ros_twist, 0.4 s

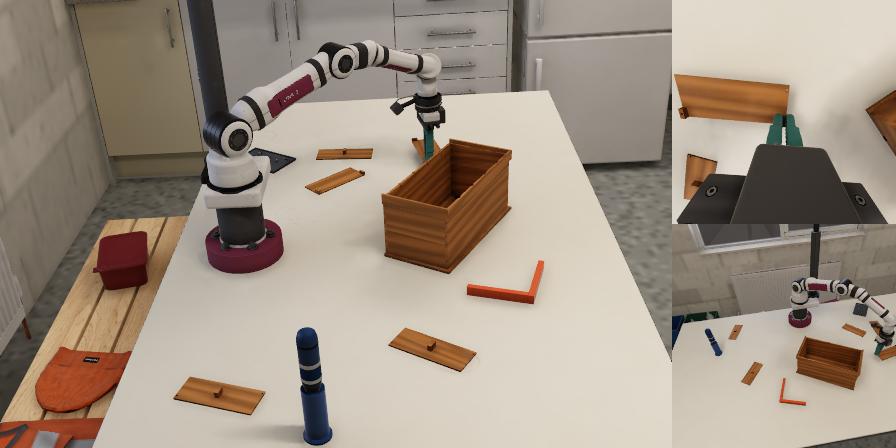R 423 364 40, 0 1 -100, 21 -98 0, 5. Camera 363 -1603 975, -8 87 -49, 100 5 -8

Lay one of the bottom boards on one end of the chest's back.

twist: {linear: {x: 0.010, y: -0.048, z: 0.161}, angular: {x: -0.01, y: 0.00, z: -0.95}}
gripper: {position: 0.000}
